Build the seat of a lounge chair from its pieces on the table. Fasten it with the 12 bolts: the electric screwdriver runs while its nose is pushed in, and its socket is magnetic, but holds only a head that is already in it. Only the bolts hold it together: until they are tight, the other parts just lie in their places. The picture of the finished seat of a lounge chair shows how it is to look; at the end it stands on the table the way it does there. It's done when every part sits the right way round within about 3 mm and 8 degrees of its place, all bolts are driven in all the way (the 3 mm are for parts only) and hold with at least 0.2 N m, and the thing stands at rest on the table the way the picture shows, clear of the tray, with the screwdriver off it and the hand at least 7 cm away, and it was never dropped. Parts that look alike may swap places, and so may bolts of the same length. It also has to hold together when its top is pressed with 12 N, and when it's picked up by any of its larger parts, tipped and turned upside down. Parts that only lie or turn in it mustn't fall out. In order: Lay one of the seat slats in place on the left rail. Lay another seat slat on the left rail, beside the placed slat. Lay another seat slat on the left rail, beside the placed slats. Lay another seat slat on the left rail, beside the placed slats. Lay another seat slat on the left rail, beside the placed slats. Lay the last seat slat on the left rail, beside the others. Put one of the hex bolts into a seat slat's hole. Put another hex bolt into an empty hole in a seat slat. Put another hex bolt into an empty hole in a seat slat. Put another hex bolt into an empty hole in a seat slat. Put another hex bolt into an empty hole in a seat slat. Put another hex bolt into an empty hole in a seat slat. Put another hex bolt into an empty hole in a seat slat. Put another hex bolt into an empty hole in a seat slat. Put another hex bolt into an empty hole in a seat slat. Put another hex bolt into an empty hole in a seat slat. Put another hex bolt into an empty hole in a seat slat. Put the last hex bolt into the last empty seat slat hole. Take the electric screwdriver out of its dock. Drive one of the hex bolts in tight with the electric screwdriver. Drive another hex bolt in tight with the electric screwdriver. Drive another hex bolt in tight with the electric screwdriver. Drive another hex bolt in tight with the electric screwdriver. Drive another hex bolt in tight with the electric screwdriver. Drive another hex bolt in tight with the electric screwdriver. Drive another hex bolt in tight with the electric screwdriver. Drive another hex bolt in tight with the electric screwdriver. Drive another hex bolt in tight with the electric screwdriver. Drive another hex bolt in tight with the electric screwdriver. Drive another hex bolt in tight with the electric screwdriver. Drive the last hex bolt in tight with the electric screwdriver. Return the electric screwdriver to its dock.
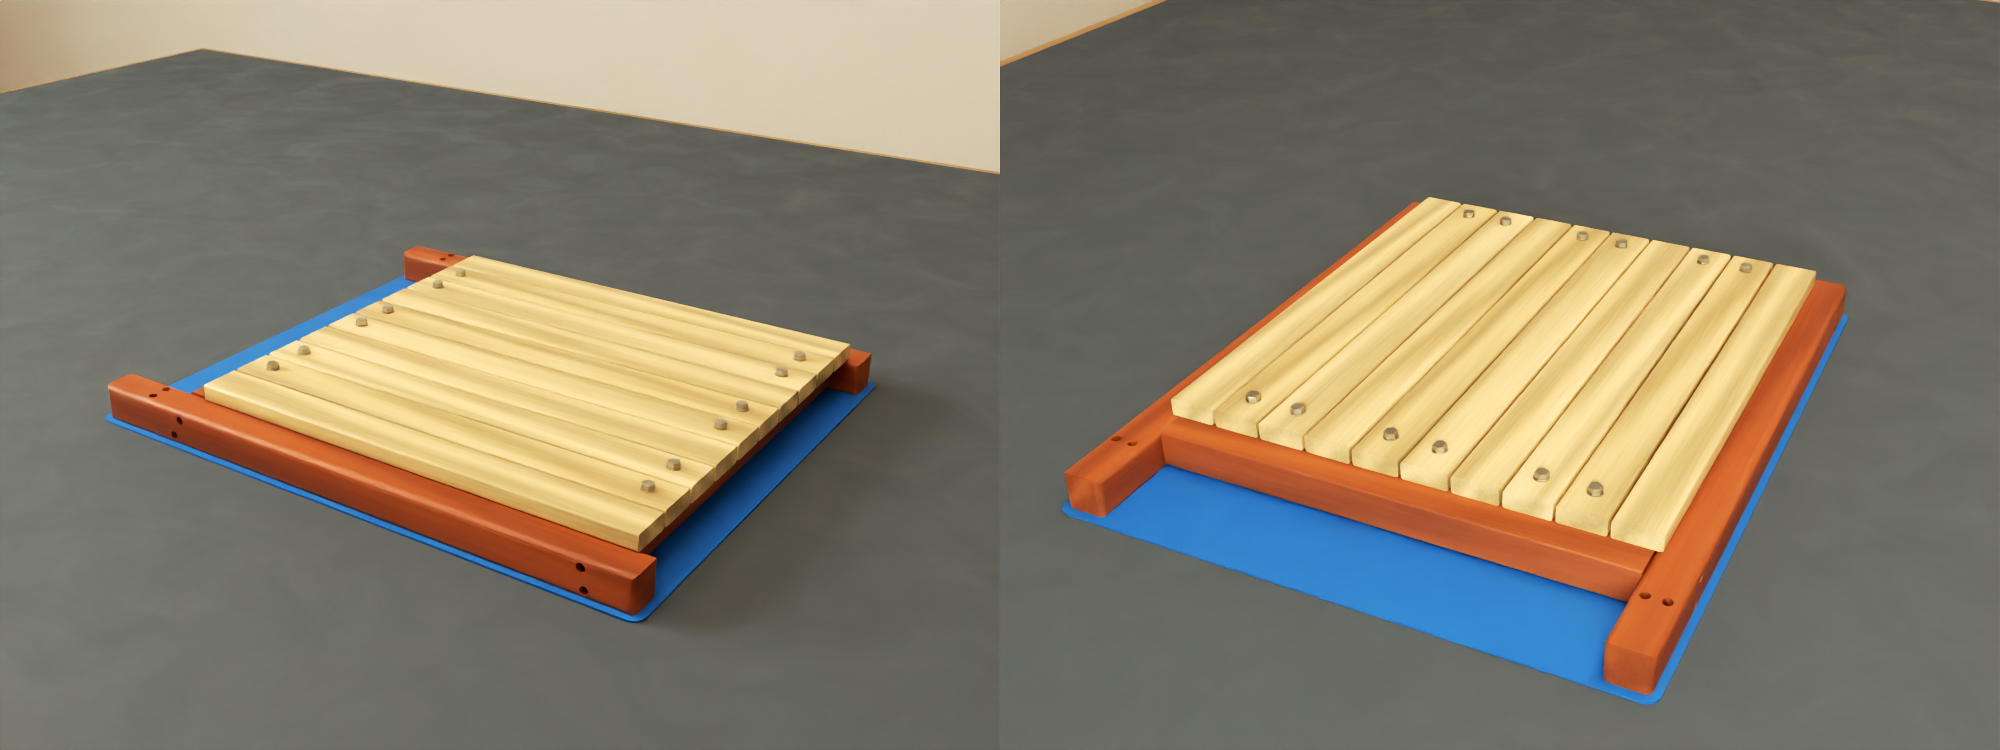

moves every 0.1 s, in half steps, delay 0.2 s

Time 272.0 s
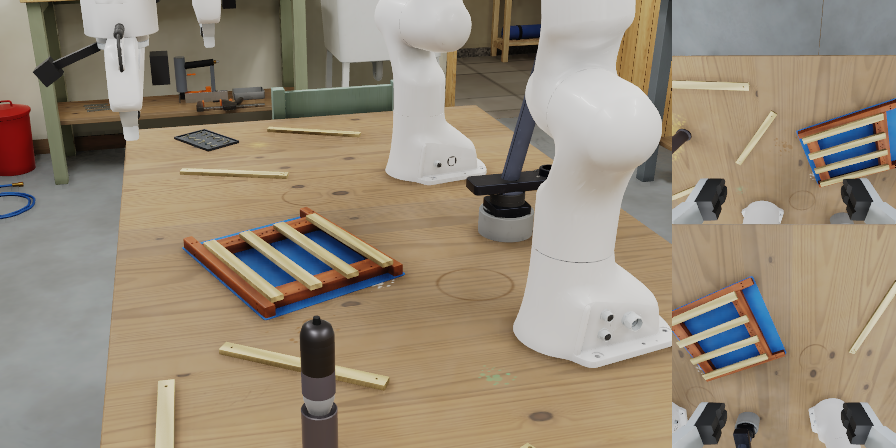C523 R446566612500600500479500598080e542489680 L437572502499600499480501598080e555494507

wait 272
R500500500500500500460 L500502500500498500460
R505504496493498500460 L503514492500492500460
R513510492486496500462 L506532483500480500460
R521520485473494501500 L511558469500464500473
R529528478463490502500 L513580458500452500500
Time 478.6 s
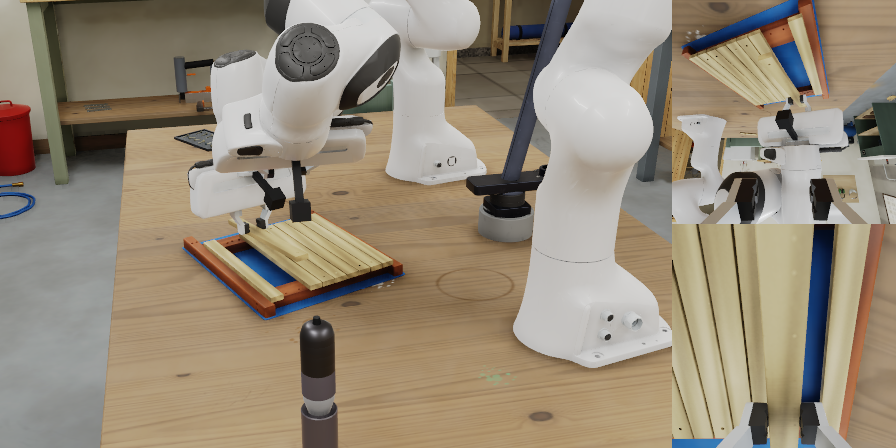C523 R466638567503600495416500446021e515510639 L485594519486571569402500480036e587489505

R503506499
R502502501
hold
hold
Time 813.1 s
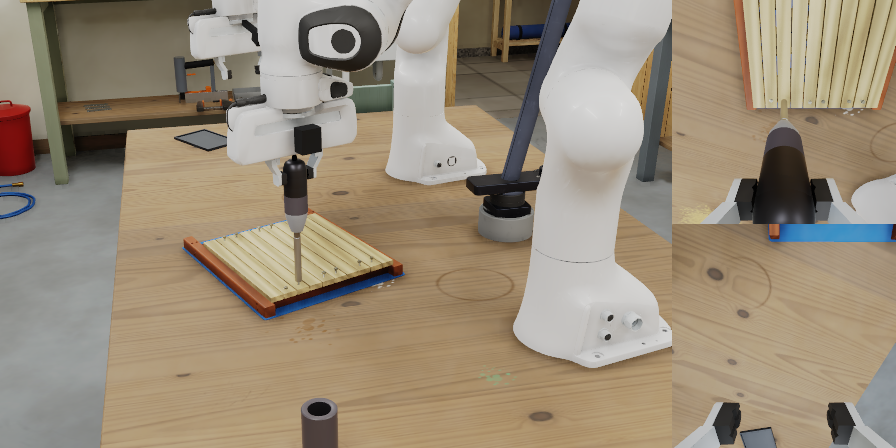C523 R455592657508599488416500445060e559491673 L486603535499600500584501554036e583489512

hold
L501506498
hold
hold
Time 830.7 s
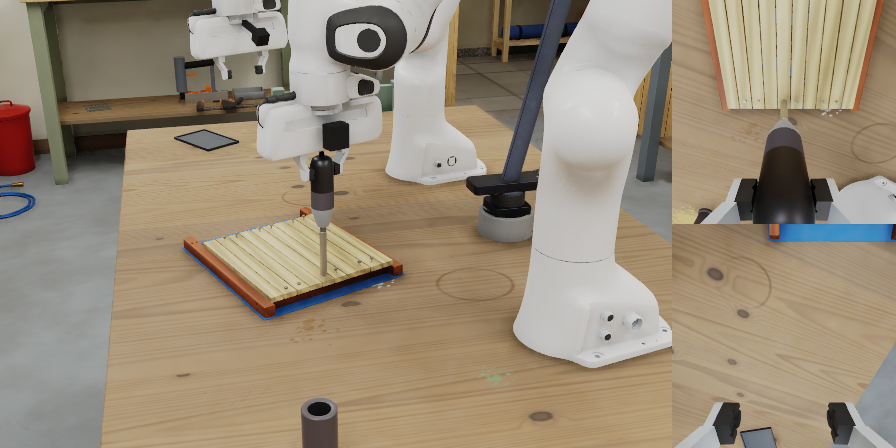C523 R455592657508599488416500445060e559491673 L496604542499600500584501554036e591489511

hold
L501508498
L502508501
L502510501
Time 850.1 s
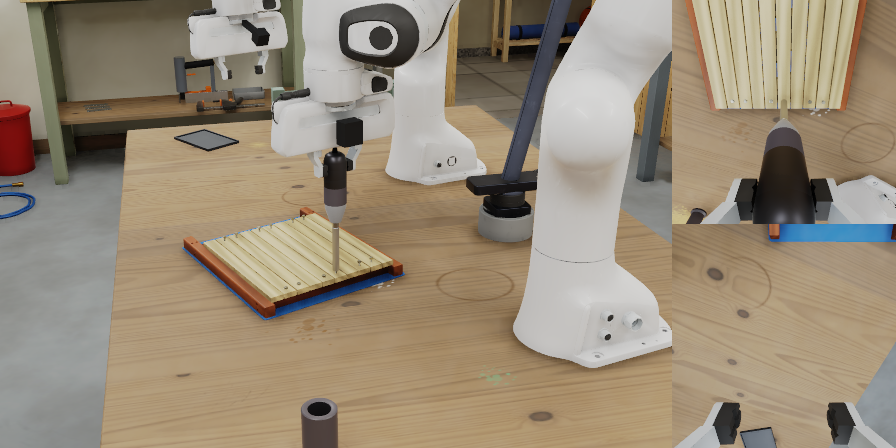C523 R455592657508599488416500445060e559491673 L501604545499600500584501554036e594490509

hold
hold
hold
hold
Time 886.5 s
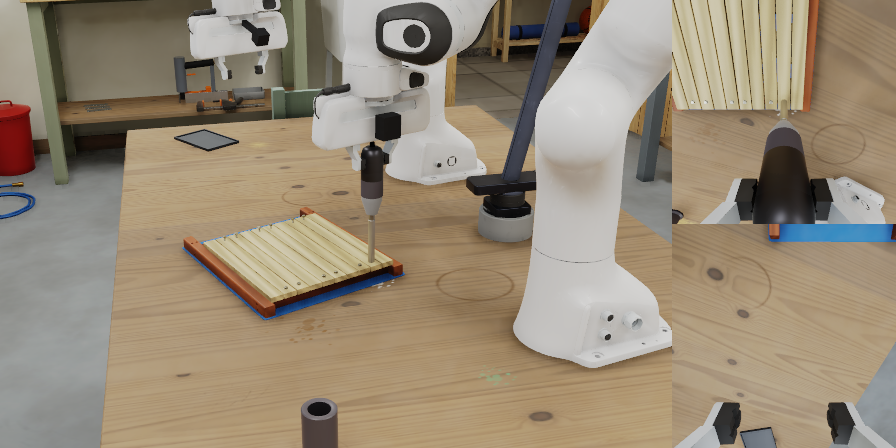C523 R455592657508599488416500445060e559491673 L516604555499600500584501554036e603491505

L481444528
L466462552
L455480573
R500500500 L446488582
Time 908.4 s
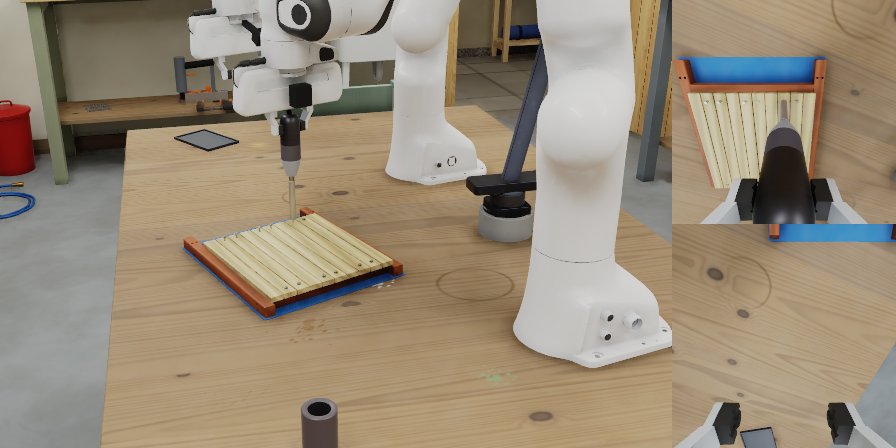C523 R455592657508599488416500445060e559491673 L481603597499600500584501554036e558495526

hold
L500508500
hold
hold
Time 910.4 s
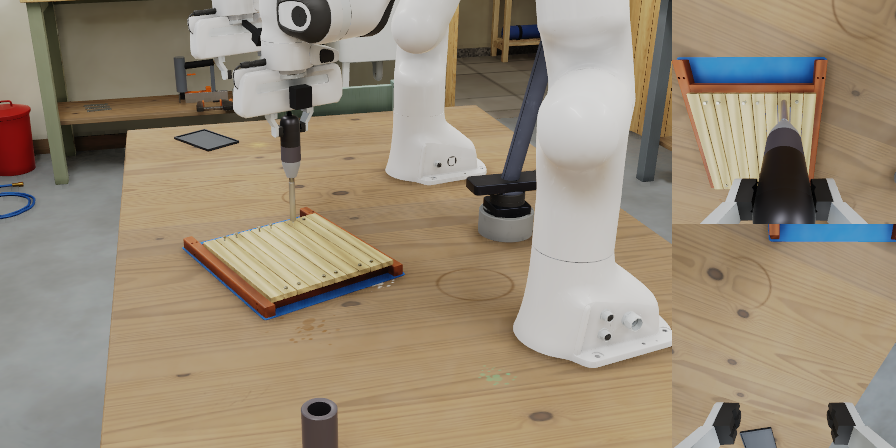C523 R455592657508599488416500445060e559491673 L481604597499600500584501554036e557495526

L500508500
hold
hold
hold
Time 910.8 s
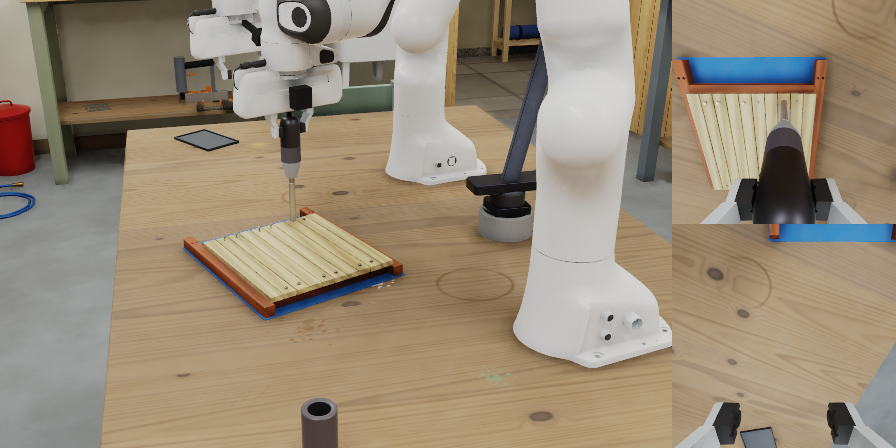C523 R455592657508599488416500445060e559491673 L481604597499600500584501554036e557495526

hold
Le492502495
L503508499
hold
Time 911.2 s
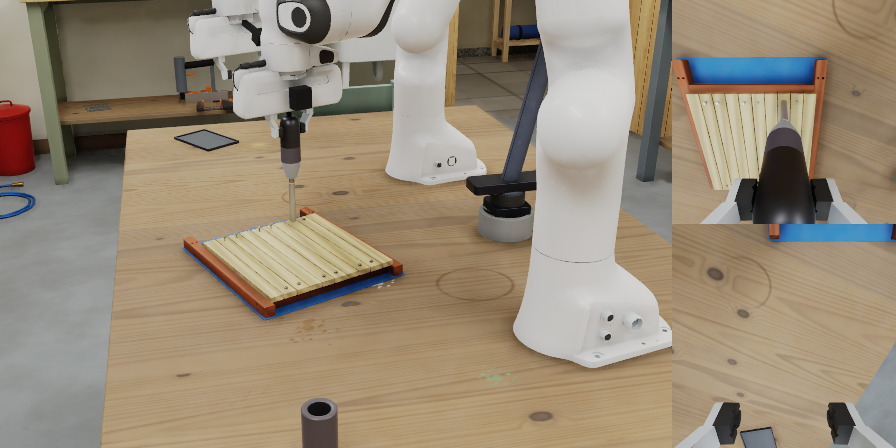C523 R455592657508599488416500445060e559491673 L481604597499600500584501554036e557495526

L500508500
L500510500
hold
hold
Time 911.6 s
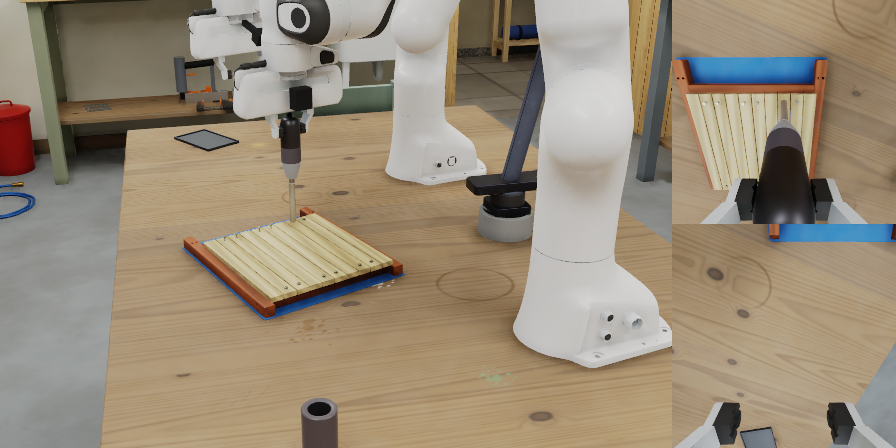C523 R455592657508599488416500445060e559491673 L481604597499600500584501554036e556496526

hold
hold
L501510498
hold
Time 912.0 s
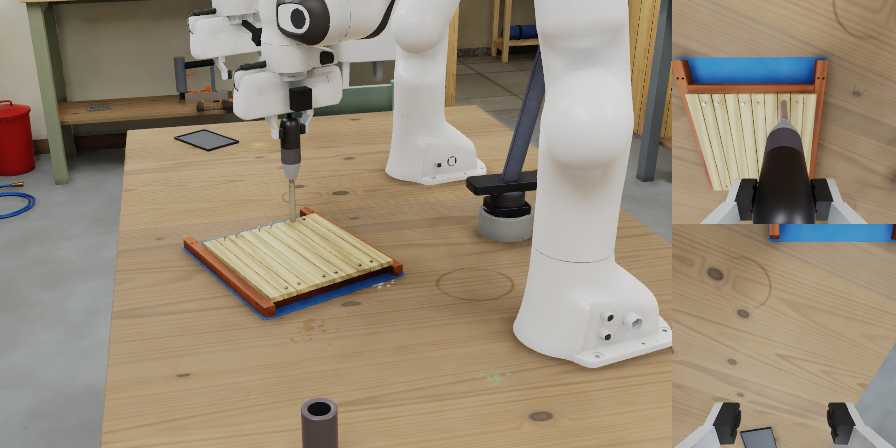C523 R455592657508599488416500445060e559491673 L481605597499600500584501554036e556496526

hold
hold
hold
hold
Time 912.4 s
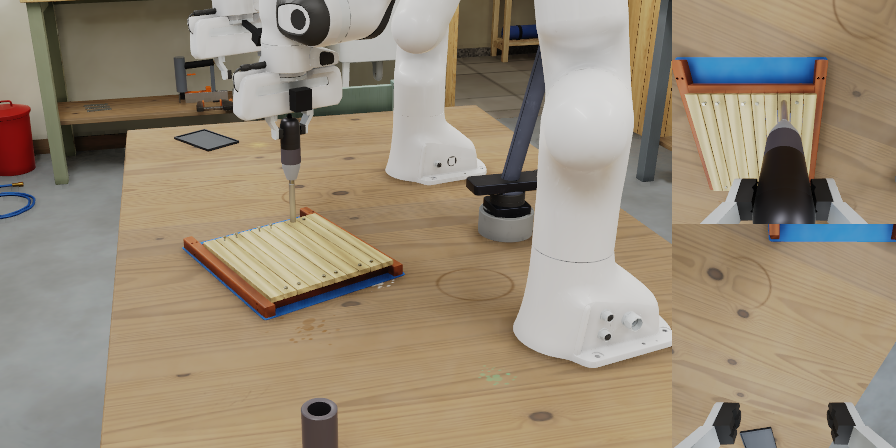C523 R455592657508599488416500445060e559491673 L481605597499600500584501554036e556496526

L502510501
hold
hold
hold
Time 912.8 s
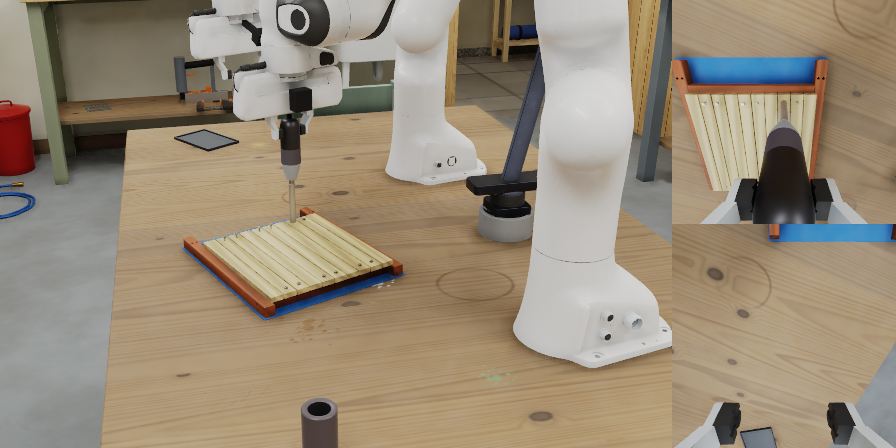C523 R455592657508599488416500445060e559491673 L481605597499600500584501554036e556496526

hold
hold
hold
hold
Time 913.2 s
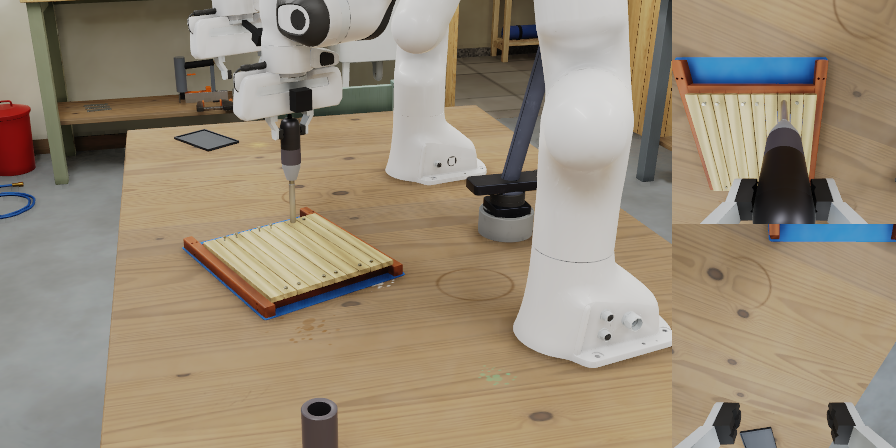C523 R455592657508599488416500445060e559491673 L481605597499600500584501554036e556496526

hold
hold
hold
hold
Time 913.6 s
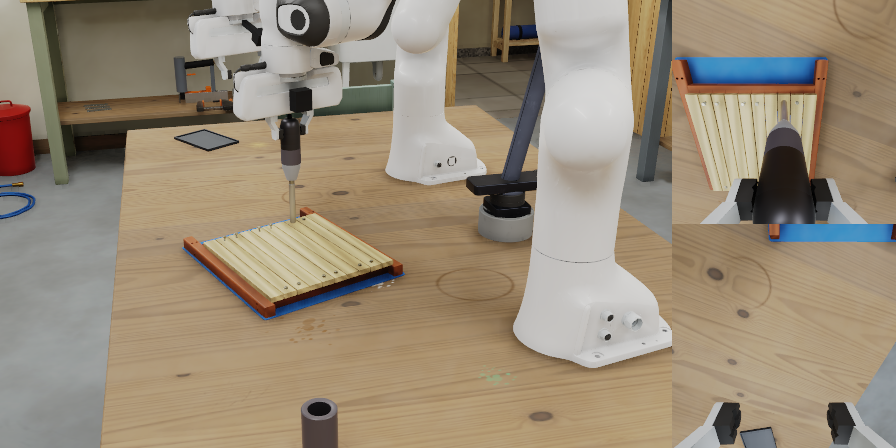C523 R455592657508599488416500445060e559491673 L481605597499600500584501554036e556496526

hold
hold
hold
hold
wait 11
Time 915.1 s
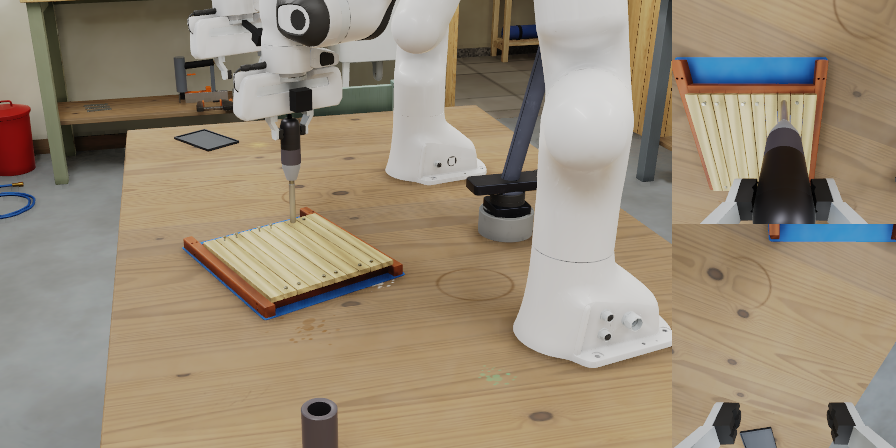C523 R455592657508599488416500445060e559491673 L481605597499600500584501554036e556496526

hold
hold
hold
hold
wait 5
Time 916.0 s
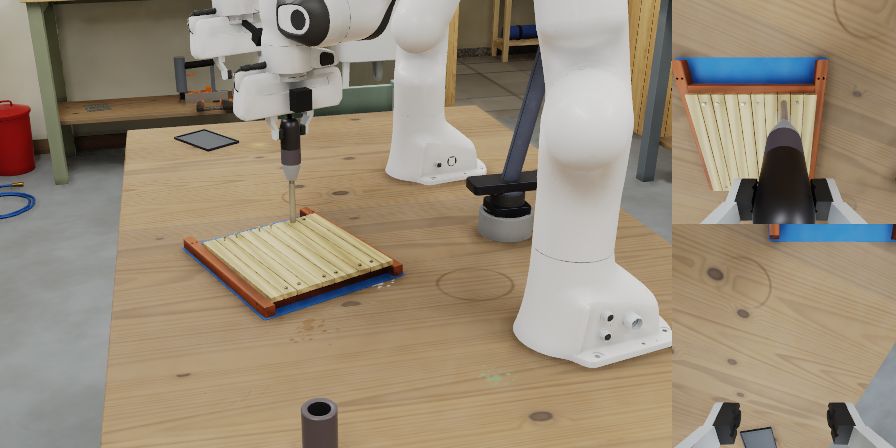C523 R455592657508599488416500445060e559491673 L481605597499600500584501554036e556496526

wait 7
L501506498
L503498499
L501486498
L500468500
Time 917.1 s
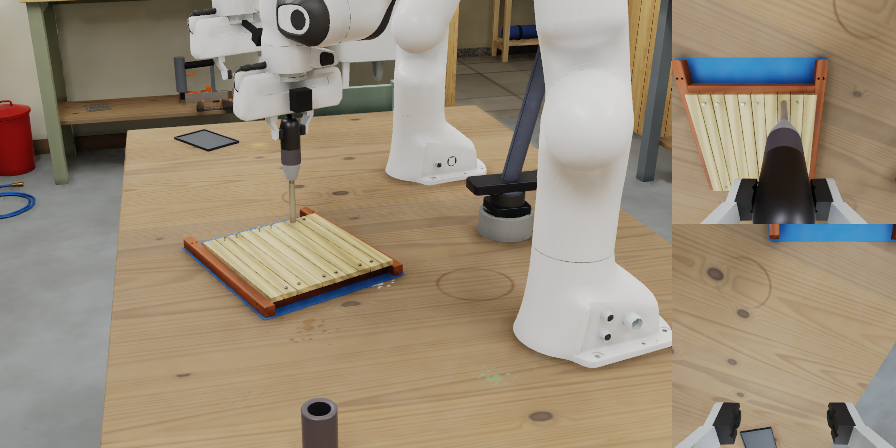C523 R455592657508599488416500445060e559491673 L481605597499600500584501554036e556496526

L487458494
L463464480
L448484466
L455498471
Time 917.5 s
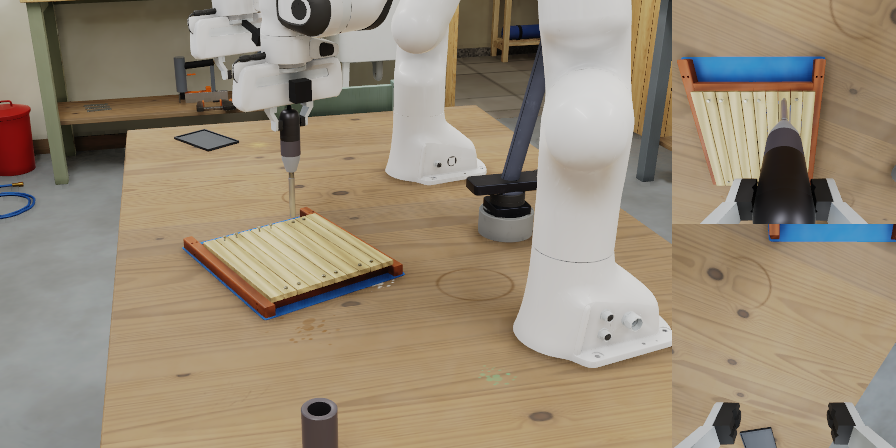C523 R455592657508599488416500445060e559491673 L480600597499600500584501554036e559495525

L472500481
L488502492
L495500497
hold
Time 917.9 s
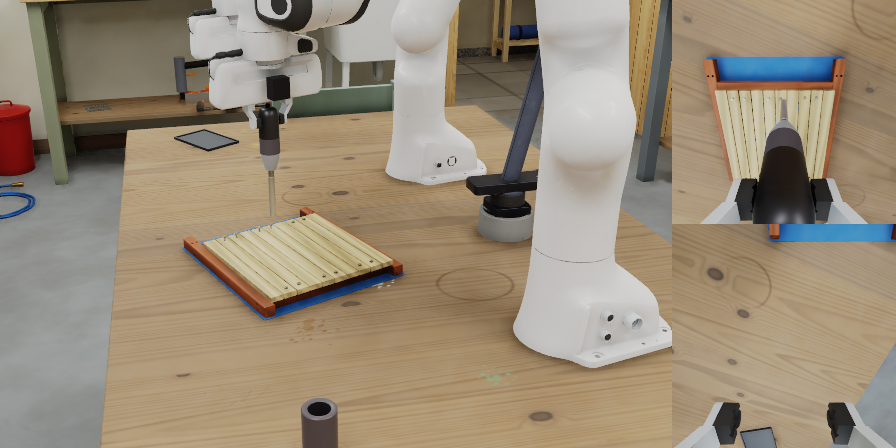C523 R455592657508599488416500445060e559491673 L472598591499600500584500554036e556495524

hold
hold
hold
hold
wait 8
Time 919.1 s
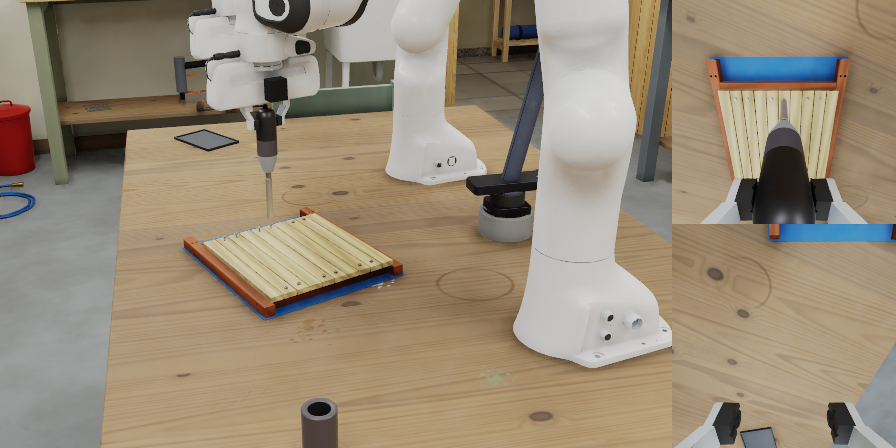C523 R455592657508599488416500445060e559491673 L471599591499600500584501554036e555496524

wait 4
L500500500
L500504500
L502508501
L502506501
L499504502
L499504502
L500506500
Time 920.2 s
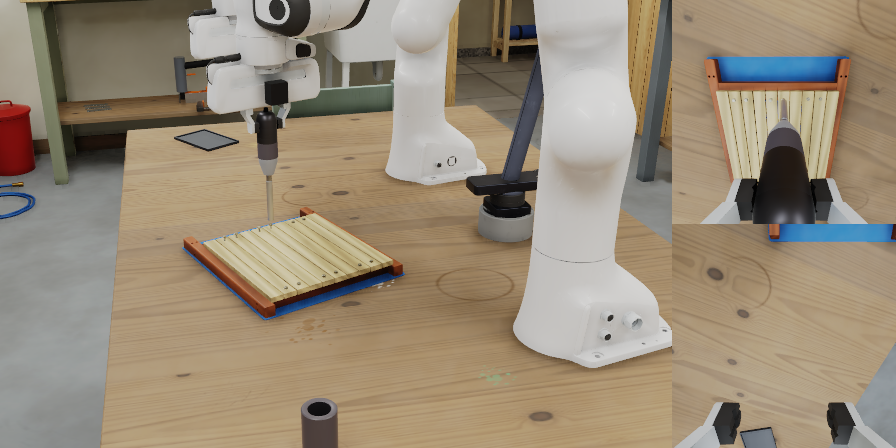C523 R455592657508599488416500445060e559491673 L471600591499600500584501554036e555496524

L500500500
hold
L500498500
hold
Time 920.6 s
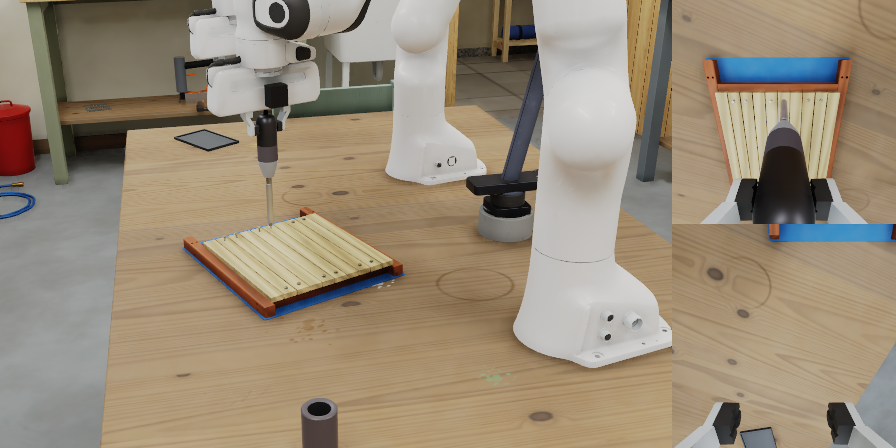C523 R455592657508599488416500445060e559491673 L471601591499600500584501554036e554496524

hold
L500500500
hold
hold
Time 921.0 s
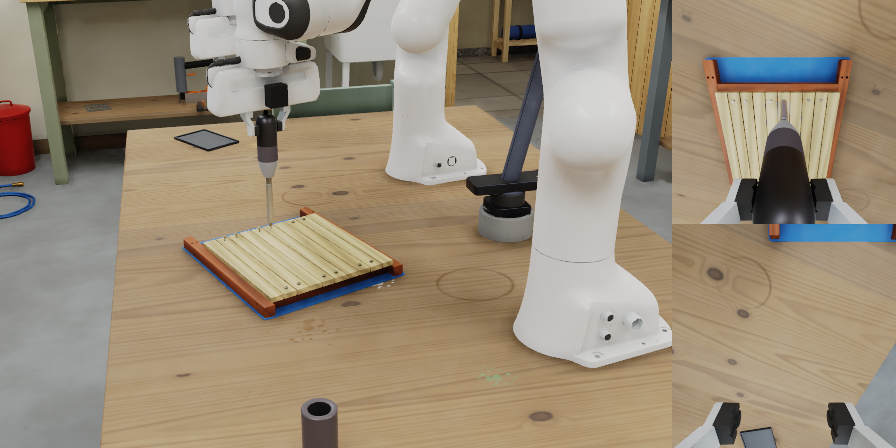C523 R455592657508599488416500445060e559491673 L471601591499600500584501554036e554496524

hold
L500498500
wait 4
L500500500
L500502500
L500504500
L500504500
hold
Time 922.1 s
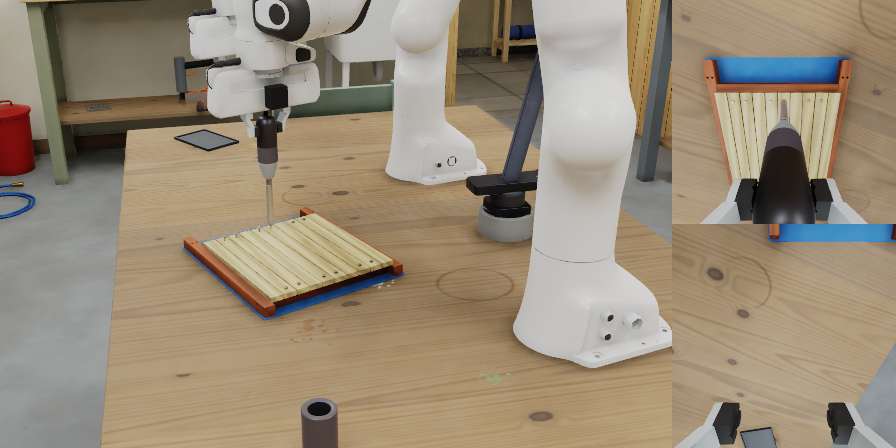C523 R455592657508599488416500445060e559491673 L471602591499600500584501554036e554496524

hold
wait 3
L501506498
L501508498
hold
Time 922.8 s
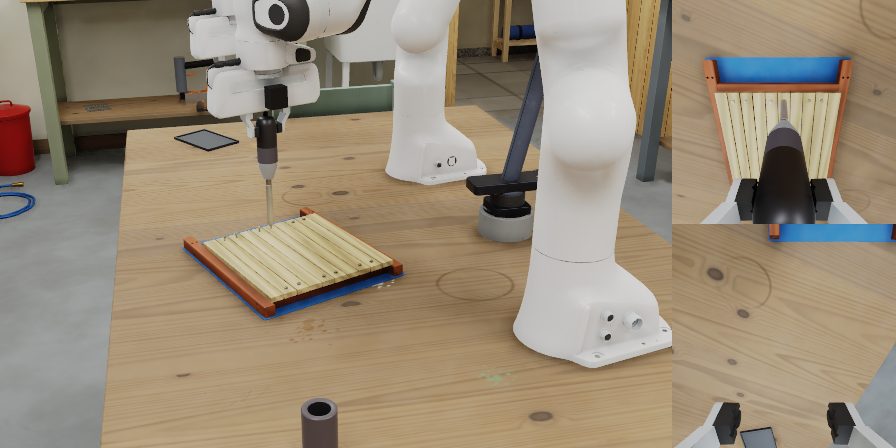C523 R455592657508599488416500445060e559491673 L471602591499600500584501554036e554496524

hold
L500506500
L500508500
hold
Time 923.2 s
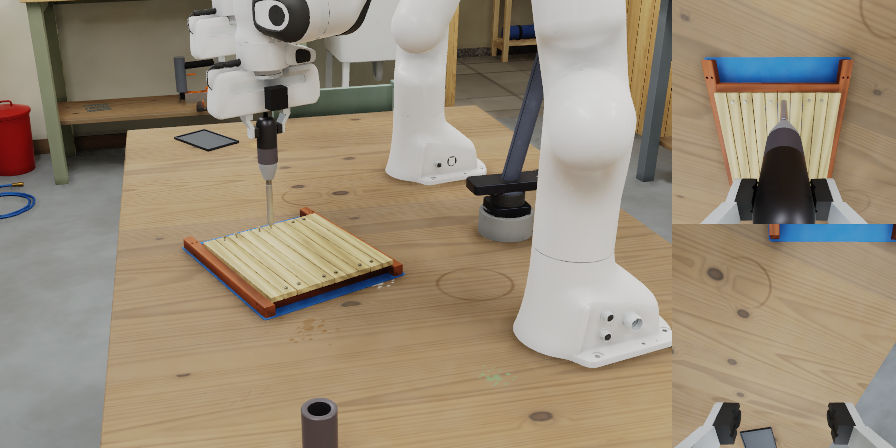C523 R455592657508599488416500445060e559491673 L471602591499600500584501554036e553496524

hold
hold
hold
L501508498
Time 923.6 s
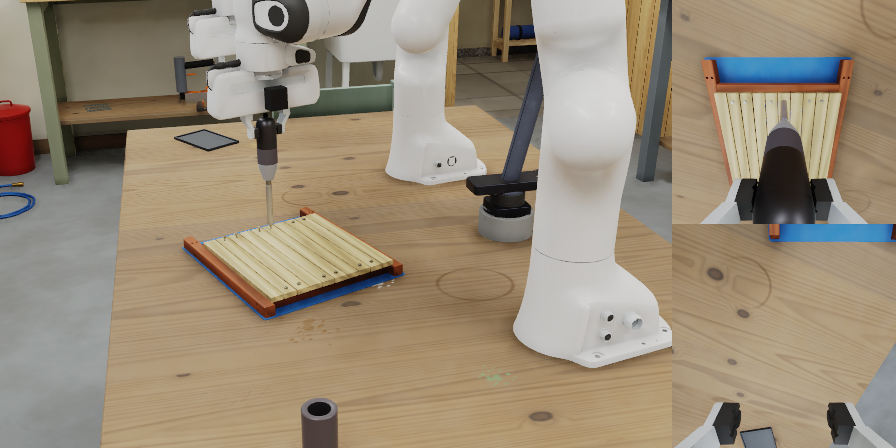C523 R455592657508599488416500445060e559491673 L471603591499600500584501554036e553496524

hold
hold
L500506500
hold
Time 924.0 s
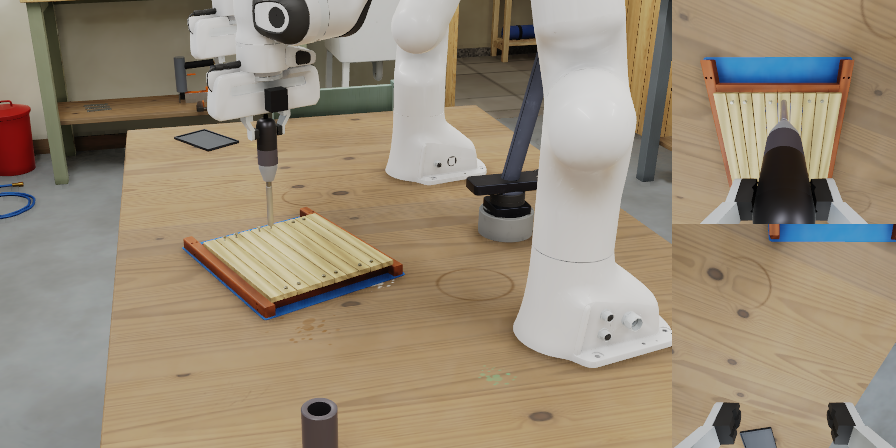C523 R455592657508599488416500445060e559491673 L471603591499600500584501554036e553497524

L500508500
hold
hold
hold
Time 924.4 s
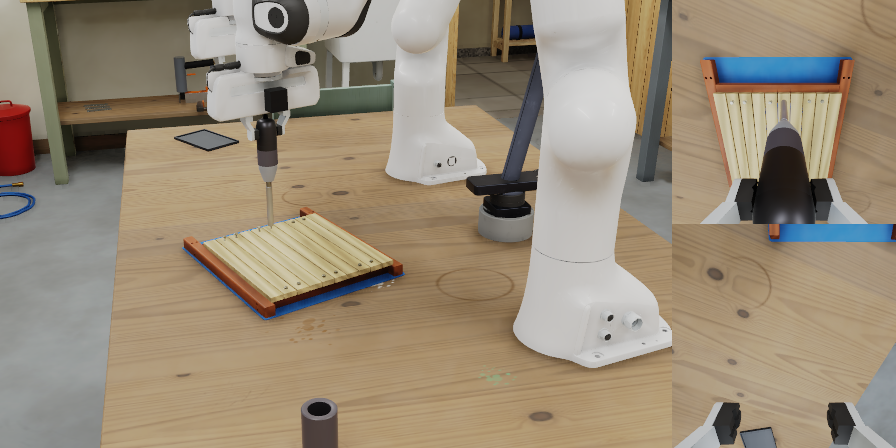C523 R455592657508599488416500445060e559491673 L471603591499600500584501554036e553497524

hold
L503508499
hold
hold
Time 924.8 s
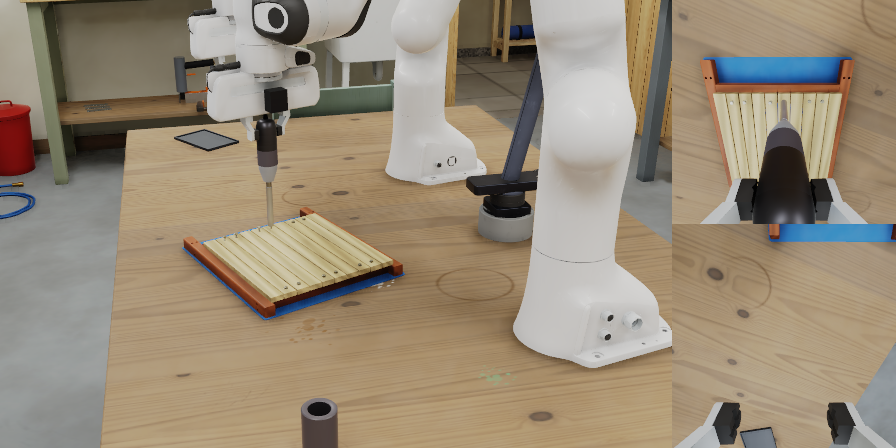C523 R455592657508599488416500445060e559491673 L471603591499600500584501554036e553497524

L500506500
L500508500
hold
hold
